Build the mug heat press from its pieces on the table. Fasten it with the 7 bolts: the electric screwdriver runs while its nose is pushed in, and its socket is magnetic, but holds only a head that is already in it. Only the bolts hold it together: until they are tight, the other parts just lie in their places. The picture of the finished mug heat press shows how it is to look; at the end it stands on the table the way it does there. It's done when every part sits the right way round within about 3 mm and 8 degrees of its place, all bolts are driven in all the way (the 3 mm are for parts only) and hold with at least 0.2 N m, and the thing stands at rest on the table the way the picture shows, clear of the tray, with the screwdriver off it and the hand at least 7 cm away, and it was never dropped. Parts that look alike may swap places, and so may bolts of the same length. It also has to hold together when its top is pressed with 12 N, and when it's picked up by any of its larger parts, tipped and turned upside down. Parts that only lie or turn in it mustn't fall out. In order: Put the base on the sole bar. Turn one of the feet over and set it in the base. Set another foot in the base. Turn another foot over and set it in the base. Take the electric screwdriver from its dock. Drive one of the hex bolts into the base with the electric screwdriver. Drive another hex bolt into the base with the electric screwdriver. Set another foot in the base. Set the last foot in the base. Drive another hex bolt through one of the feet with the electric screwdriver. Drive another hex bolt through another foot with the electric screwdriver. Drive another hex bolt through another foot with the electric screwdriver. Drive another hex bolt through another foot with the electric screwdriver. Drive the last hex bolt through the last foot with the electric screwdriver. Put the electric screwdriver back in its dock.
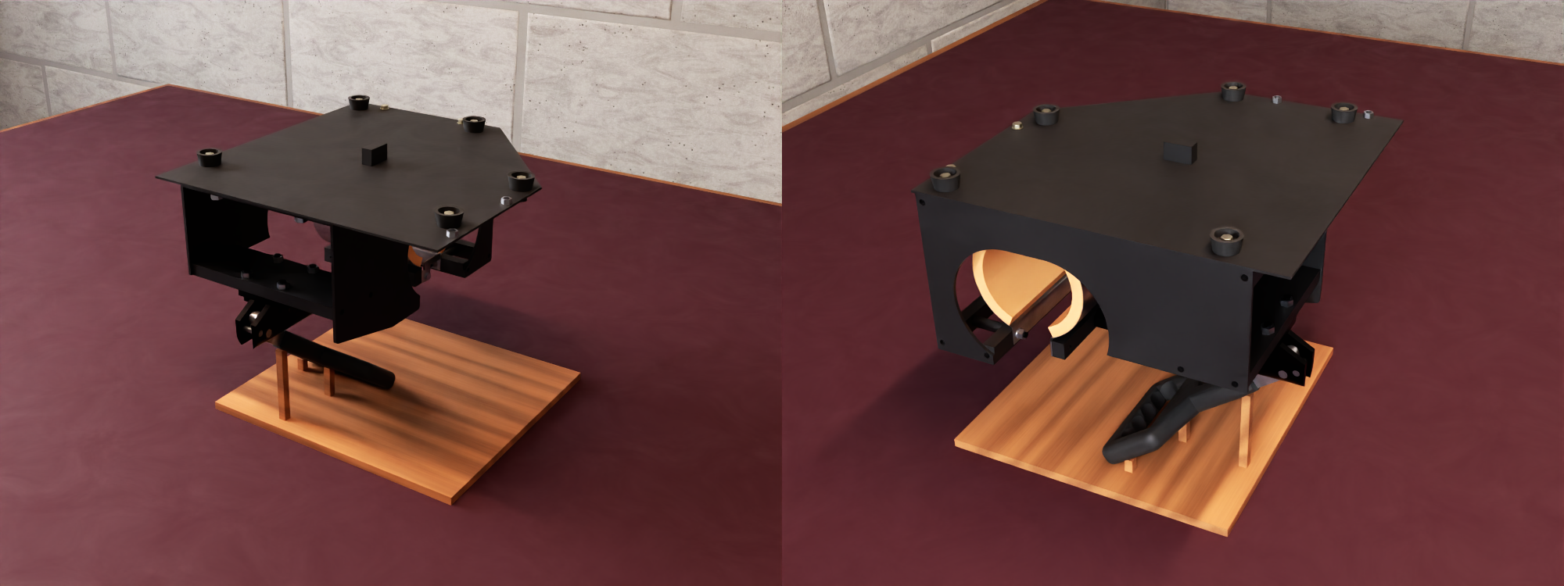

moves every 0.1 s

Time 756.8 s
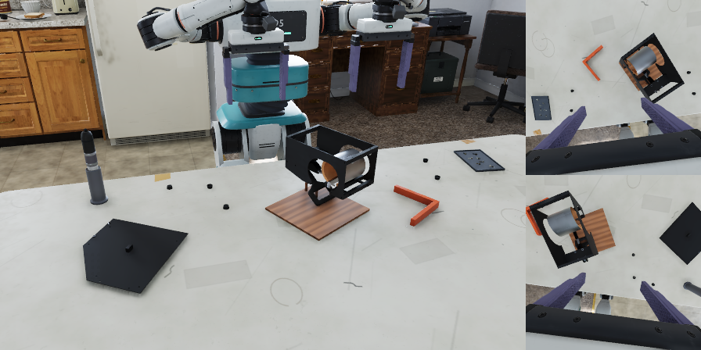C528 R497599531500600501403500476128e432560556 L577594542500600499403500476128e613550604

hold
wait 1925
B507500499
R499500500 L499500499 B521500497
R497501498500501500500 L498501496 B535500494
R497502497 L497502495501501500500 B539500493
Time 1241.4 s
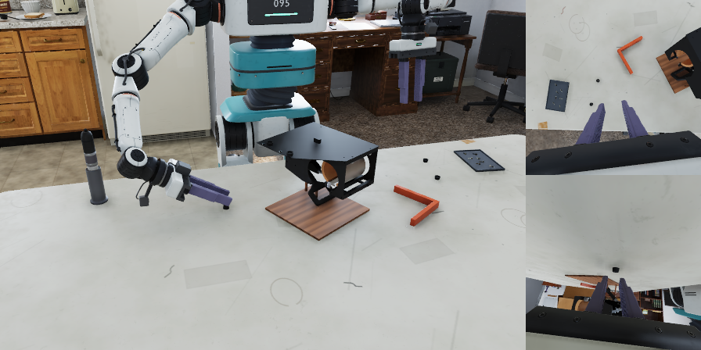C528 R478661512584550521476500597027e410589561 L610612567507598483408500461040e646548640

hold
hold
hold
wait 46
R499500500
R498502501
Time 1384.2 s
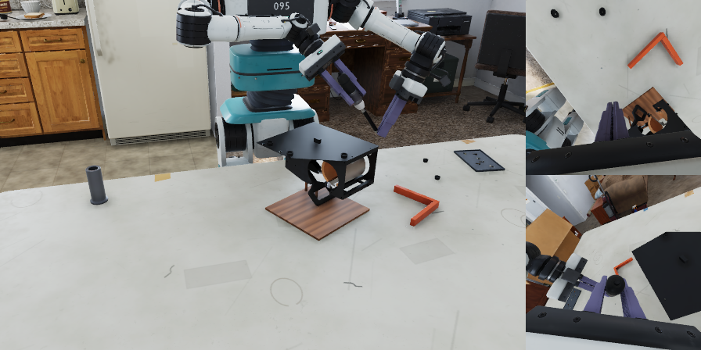C528 R566603544563561453423557470030e459554539 L586631551462593496508499400002e636588621

R501499500495492500500
R501498501495492499500
R500501501494492499500
R501498500494492499500
R501498500495492499500
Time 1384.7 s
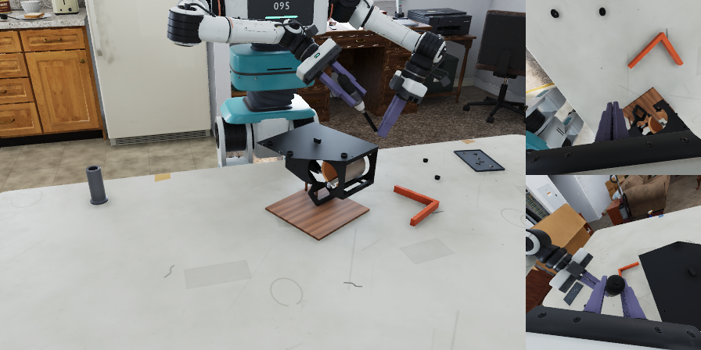C528 R566602544571556457429553453030e453554539 L586631551462593497508500400002e636587622

R501498501494492500500
R501499501494492500500
R501499501495493499500
R500499501497496499500
hold
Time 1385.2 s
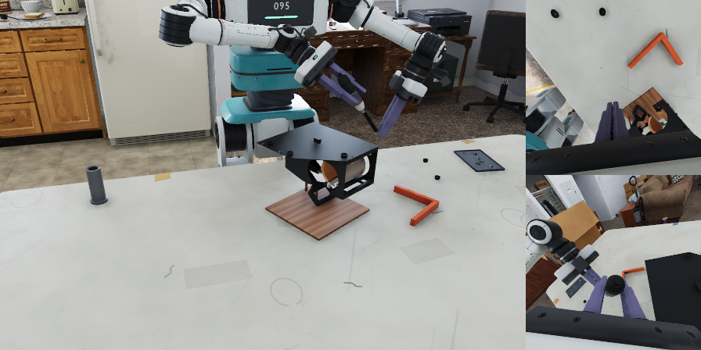C528 R567602545577551461437549440030e449554539 L586631551462593497508499400002e636587622

hold
hold
hold
hold
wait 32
R500500500499498500500
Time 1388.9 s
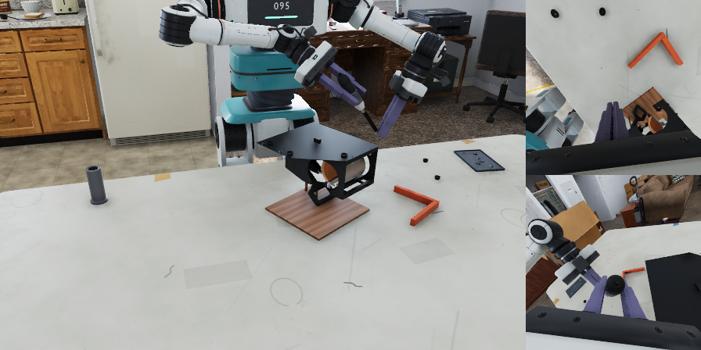C528 R567602545577551461437549439030e449554539 L586631551462593497508499400002e636587622

R501500500497495500500
R501500500495493499500
R501500501495493499500
R501499502494493499500
R501499502494492500500 L499499500500500500500
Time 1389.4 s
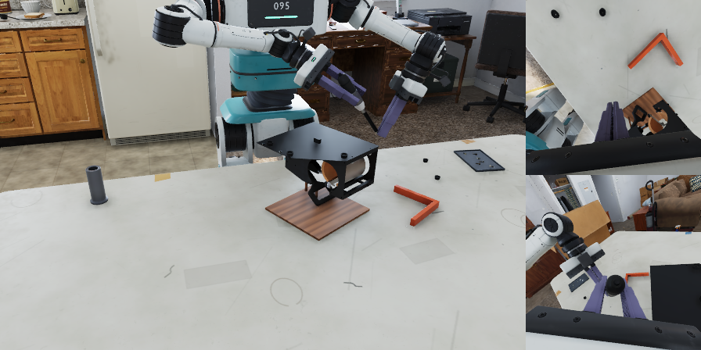C528 R568602545582547467447543427030e445554539 L586631551463593497508500400002e636587622

R501499501495492500500
R500500501495493499500e494497501
R500500502494493499500
R501499502494492499500 L500499500
R501499501496493500500
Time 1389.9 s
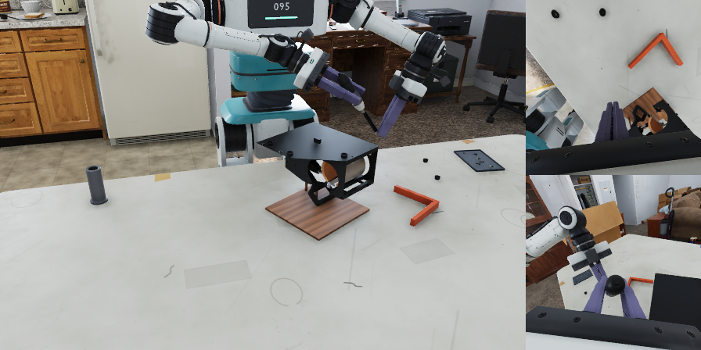C528 R568601546587543475459535416030e441552540 L586631551463593497508499400002e636587621

R501499500498497500500
hold
R500500500
hold
hold
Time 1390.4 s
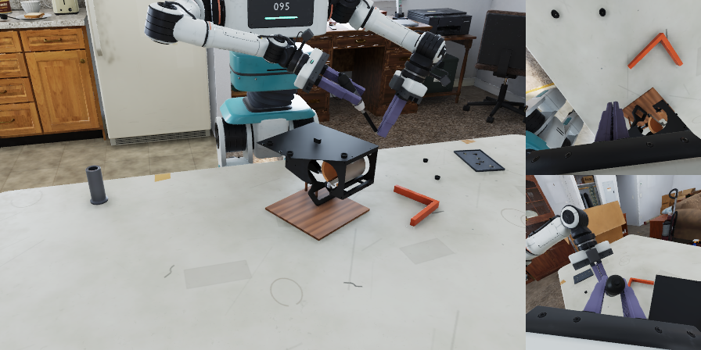C528 R568601546587543476460534415030e441552540 L586631551463593497508499400002e636587621

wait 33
R500500501499499500500
R501500501497496499500
R502500501495493499500
R502499502495492500500
R502499502495493500500
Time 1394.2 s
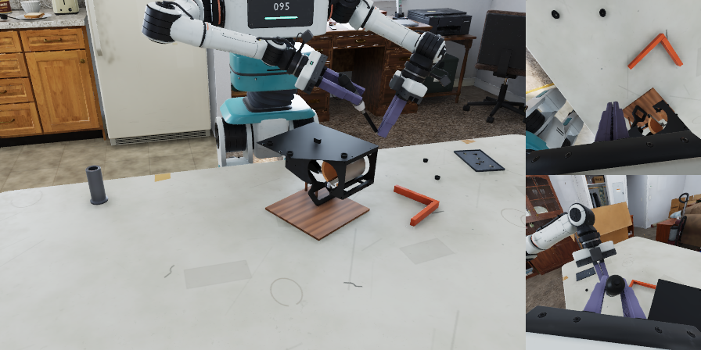C528 R568601546589541482468529410030e439551540 L586631551463593497508500400002e636587621

R501499502495493499500
R501500502495493499500
R501500502495493499500
R501500502495493499500
R501500501495492499500
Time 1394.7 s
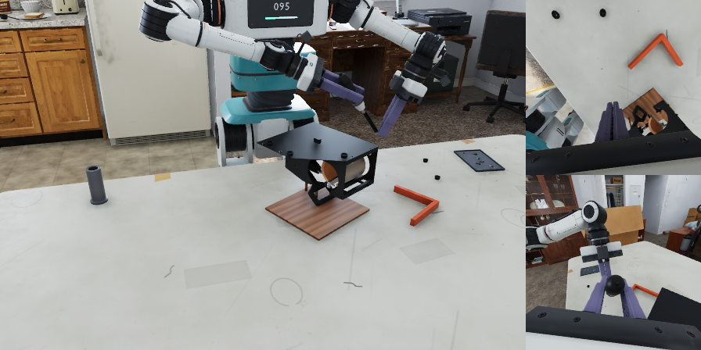C528 R569601547592539490481520404030e437551540 L586631551463593497508500400002e636587621

R501500501496494499500
R500499501498497499500
R500499501
hold
hold
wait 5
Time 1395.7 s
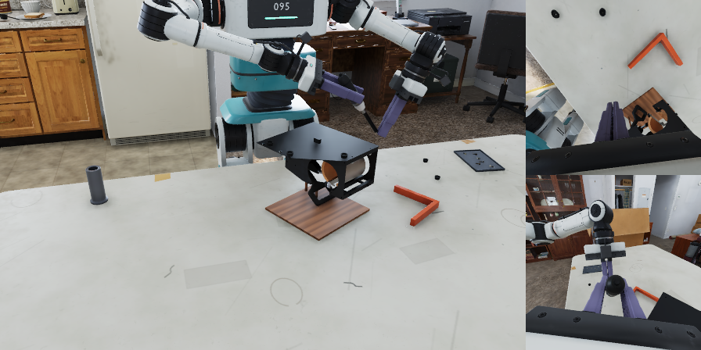C528 R569601547592538494487516402030e437550540 L586631551463593497508500400002e636587621

hold
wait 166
L499501500500500500514
L499501500500500500509
hold
L500500500
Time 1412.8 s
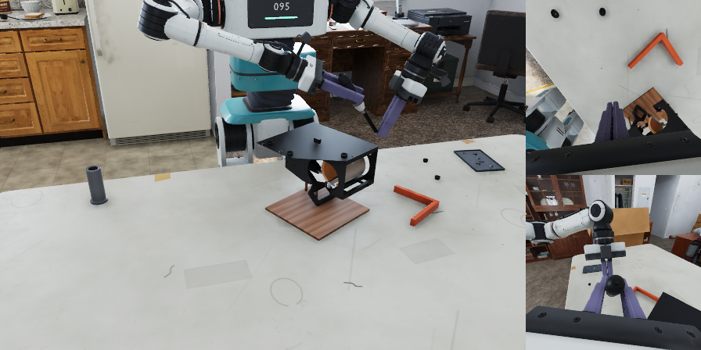C528 R569601547592538494487516402030e437550540 L586631551463593497508500400012e636587621

hold
hold
hold
R498497499 L502496500
R495493499 L504491501
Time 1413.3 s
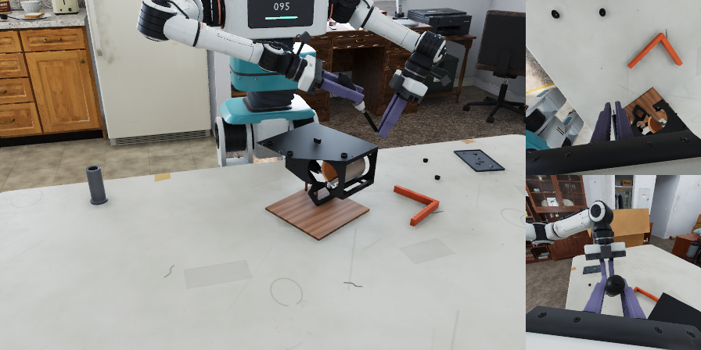C528 R568600547592538494487516402030e437550540 L586630551463593497508500400011e636587621

R492489500500501500500 L509490504500499499500
R492486500500503501500 L515494508500498499500
R492481500501508504500 L526498512500495498500
R491477501502516508500e514446508 L536502516500492497500
R494474500504524512500 L541506520501489495500
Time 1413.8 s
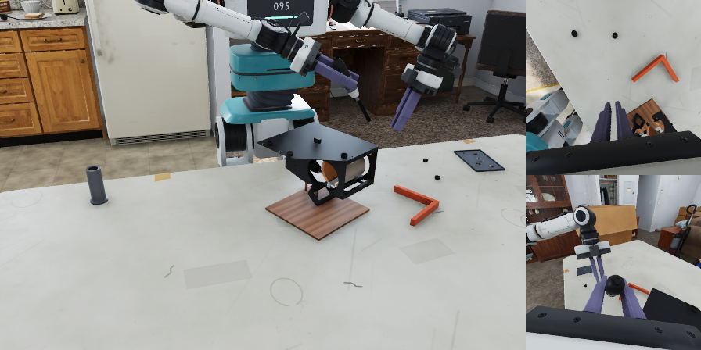C528 R563591547586546478468517407030e437535543 L600629557467594493518499402011e641581631

R497474497505530515500 L542509523502485493500
R498476490506532516500 L542511523503480491500
R500476483507531515500e546452534 L540512523504476490500
R500476477508530514500e540474525 L539513522505473489500
R499475466509529514500 L540513523507470488500
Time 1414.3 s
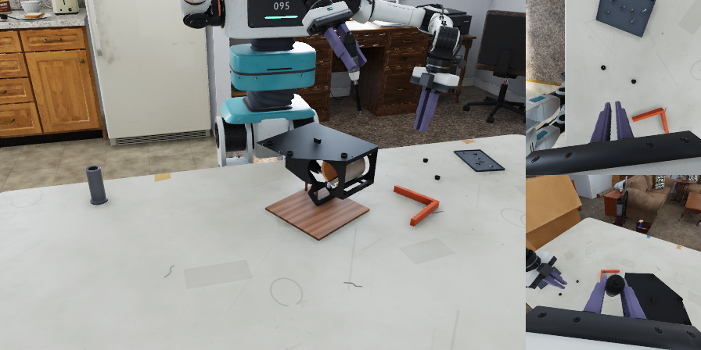C528 R562577538545572447418509443030e461505558 L622635570489599491558499418011e645568648

R500475456508526512500 L541513524509467488500
R501480450507520508500 L541513524512465489500
R501487446505515505500 L541513523513465490500
R498492445503510503500 L541514522514466492500
R495496449501506502500e512515494 L541516523514468494500
